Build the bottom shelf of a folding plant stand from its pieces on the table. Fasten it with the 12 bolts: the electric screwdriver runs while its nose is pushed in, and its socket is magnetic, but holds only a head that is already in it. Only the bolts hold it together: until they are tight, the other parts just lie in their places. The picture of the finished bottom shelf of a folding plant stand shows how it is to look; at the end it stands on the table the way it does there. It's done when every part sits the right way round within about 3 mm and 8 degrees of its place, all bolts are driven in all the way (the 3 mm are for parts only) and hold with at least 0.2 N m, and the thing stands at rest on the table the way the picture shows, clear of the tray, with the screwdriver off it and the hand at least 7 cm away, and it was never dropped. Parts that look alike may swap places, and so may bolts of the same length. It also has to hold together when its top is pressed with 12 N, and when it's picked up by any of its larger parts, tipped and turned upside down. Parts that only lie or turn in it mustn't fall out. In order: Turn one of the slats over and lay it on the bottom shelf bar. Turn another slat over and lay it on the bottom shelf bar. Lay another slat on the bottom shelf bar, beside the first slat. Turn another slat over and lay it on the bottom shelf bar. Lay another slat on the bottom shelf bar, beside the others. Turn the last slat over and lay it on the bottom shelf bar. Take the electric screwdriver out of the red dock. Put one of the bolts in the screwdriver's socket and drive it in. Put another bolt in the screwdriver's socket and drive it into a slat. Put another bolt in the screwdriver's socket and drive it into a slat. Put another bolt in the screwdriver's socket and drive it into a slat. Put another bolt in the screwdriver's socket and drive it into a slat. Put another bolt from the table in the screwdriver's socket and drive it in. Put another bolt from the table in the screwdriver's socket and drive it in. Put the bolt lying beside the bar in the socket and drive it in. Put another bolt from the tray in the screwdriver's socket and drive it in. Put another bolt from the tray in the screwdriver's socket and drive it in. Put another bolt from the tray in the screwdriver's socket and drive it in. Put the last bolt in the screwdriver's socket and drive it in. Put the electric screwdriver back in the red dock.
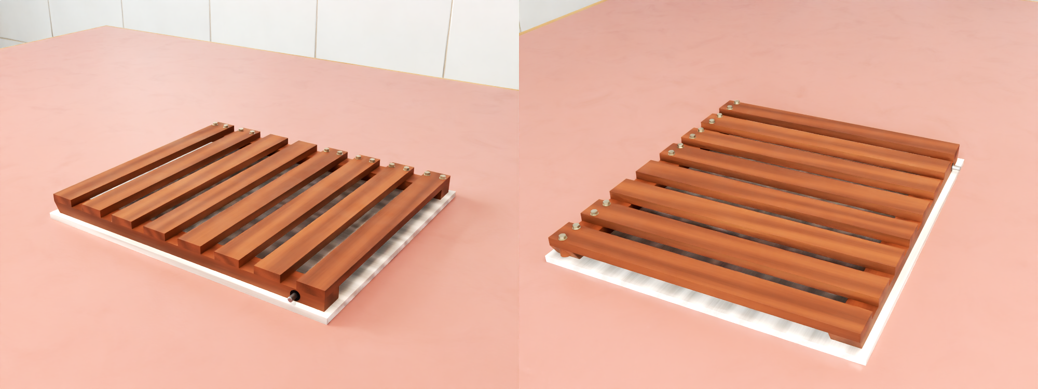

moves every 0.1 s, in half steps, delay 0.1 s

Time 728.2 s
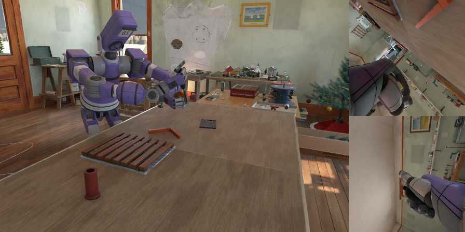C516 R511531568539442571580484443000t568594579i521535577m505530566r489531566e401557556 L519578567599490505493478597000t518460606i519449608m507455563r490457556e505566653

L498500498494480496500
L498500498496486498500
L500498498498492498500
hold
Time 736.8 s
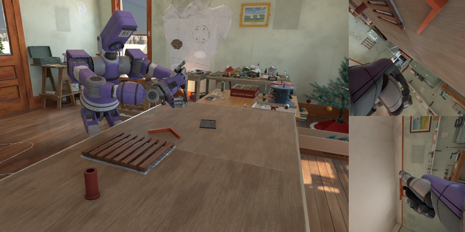C516 R511531568539442571580484443000t568594579i521535578m505530566r489531565e401558556 L519578567599495487512473596000t518460606i519448608m507455563r490457556e508562661

hold
L502502500500498500500
hold
hold
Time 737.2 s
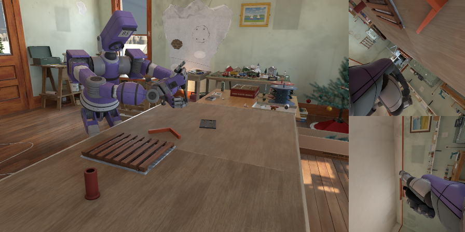C516 R511531568539441571580484443000t568594579i521534578m505530566r489531565e401558556 L519578567599495488510473596000t518460606i519448608m507455563r490457556e508563660

hold
hold
hold
hold
hold
hold
hold
hold
hold
hold
hold
hold
hold
Lt501485490
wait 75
Lt501486491i503513490
L500500500t501489493i503511492
Lt500492495i502508494
L498498500t500497498i501503498
Lt500501500i500499500
hold
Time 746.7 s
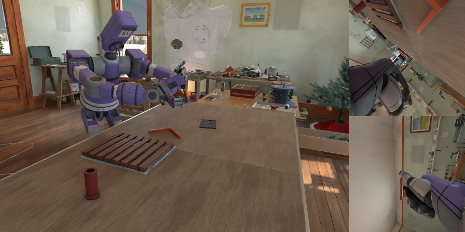C516 R511531568539441571580483443000t568594579i521535578m505530566r489531565e401558556 L519578567599495488510473596000t517460606i519448608m507455563r490457556e508563660

Lt500502500i499498500
Lt500503500i499497500
Lt500506500i499494500m500500501r500500501
Lt500504500i499494500m500501505r500501505
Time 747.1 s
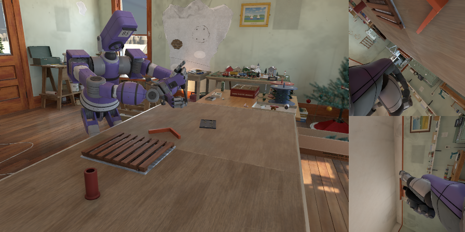C516 R511531568539442571580484443000t568594579i521535578m505530566r489531565e401558556 L519578567599495488510473596000t517463606i519446608m507455563r490457556e508563660

Lt500502500m500501506
L500500500m500500506r500501505
Lm500500503r500501505
R498492500 L488500501m500500502r500501505
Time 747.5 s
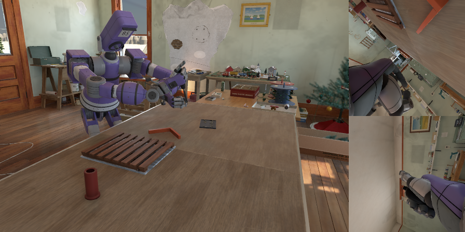C516 R511531568539442571580484443000t568594579i521535578m505530566r489531565e401558555 L519578567599495488510473596002t517466606i518440608m507456569r490458561e508563660

R496482498 L474500502m500500502r500501504
R490466493 L458502505m500500502
R487456491 L449504508t500498500i500502500m500500504e492508477
R485448491 L453508512498498506500t500498499i500502499
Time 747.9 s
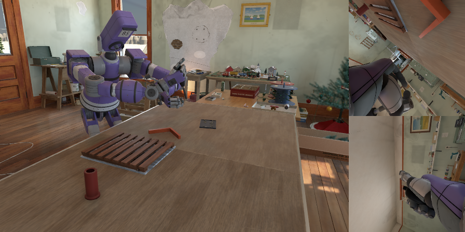C516 R510528568539442571580484443000t568594579i521535578m505530566r489531565e400556554 L514578568599495488510473596002t517466606i518440608m507456571r490459566e507564658

R483450489 L469510516497494516500t501496498i501505498m500500499r500500498
R475454488498500502500 L496516524496492528500t501495498i501506497m500500497r500500497
R465466487 L520516528495492534500
R453494488496500504500 L534516529495492536500t500502502i500498502m500500502r500500502
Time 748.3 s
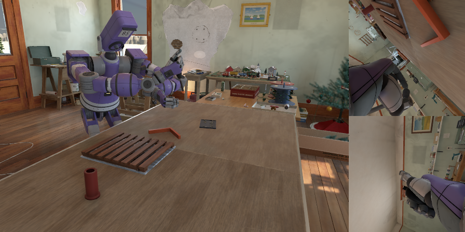C516 R505517565540442571580484443000t568594579i521535578m505530566r489531565e395552550 L508581572599509492510477597000t518461604i519446606m507457571r490459564e506566657

R441518489493500508500e434498469 L536516529493492536500i499496502
R433534487491500507500 L538516529493492536500
R433538489491500507500 L536516529495492536500m499500502
R433544491493500508500 L538516531495492536500
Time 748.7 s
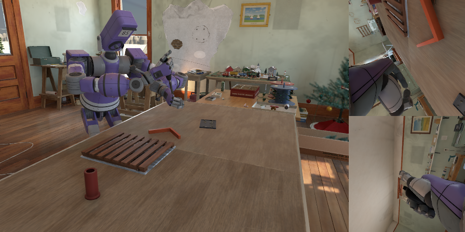C516 R494520562542446573581486443000t568594579i521535578m505530566r489531565e382552544 L515585578595532496510483598000t518463606i518443608m507457573r490459566e508563667

R432544493493500508500 L538516529493492536500
R432544493491500507500 L538518529493492536500
R433546491491500507500 L540518529495492536500
R433544491491500507500e430490493 L540516531495492536500
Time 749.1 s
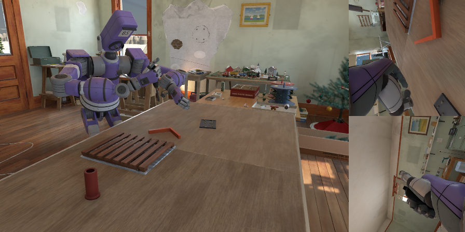C516 R478531560547453575581488443000t568594579i521535578m505530566r489531565e365554540 L524591585581558500507491599000t518464607i518442608m506457574r490459566e509560678

R432542493491498507500 L540514531493492536500e500472546
R432540493491498507500 L540514531493492536500
R433540491493500508500 L538514529495492536500
R433542489493500508500 L538518529495492536500
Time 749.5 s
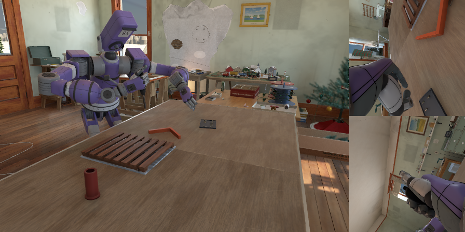C516 R465539559549459577582490443000t568594579i521535578m505530566r489531565e350552540 L531594591565576501503496600000t518464607i518442608m506457574r490459566e509554688

R433544489491500507500 L542516529493492536500
R435544491491498507500 L542516531493492536500
R435544491493498508500 L542516533495492536500
R436542491493500508500 L540518531495492536500
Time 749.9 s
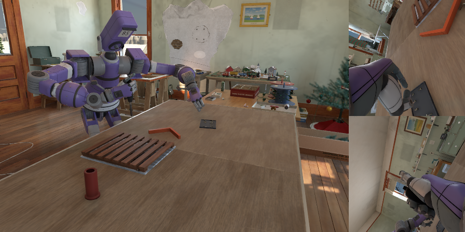C516 R451549556552466579582492443000t568594579i521535578m505530566r489531565e336551542 L538598597543590501498500600000t518464607i518442608m506457574r490459566e508551694

R442542492493500508500 L538520529493492536500
R456538495494498506500 L540522529493492536500
R472536496 L544526529493492536500
R486534499 L534534525496494530500
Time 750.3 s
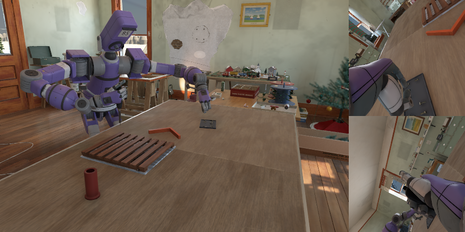C516 R438559555553472580582493443000t568594579i521535578m505530566r489531565e326551545 L547603604514599498491503600000t518464607i518442608m506457574r490459566e508551696

R494534502 L523544518496494522500
R498530502 L511544509497496512500
R500522502498500502500e508502497 L506536504
R502512502 L500520500
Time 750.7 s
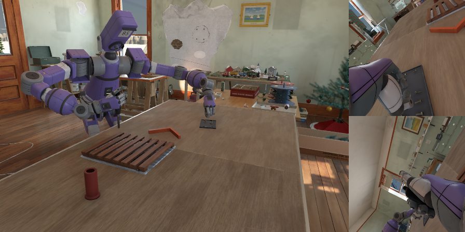C516 R437565555553472580582493443000t568594579i521535578m505530566r489531565e326553545 L551612608501600496487504599000t518464607i518442608m506457574r490459566e508554694

L500508500502500500500
hold
L500500500
hold
hold
